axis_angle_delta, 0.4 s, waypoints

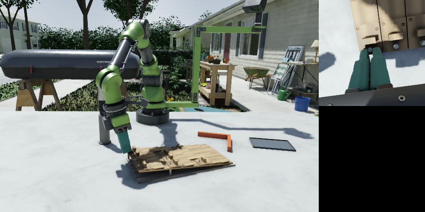R 463 -82 52, -8 19 -98, 94 35 0, 6. Camera 1157 4 359, -97 2 -24, 2 100 1

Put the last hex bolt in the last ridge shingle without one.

position: 0.0 0.0 -0.2; rotation: 0.61 -0.80 0.00 0.5; gripper: 1.2
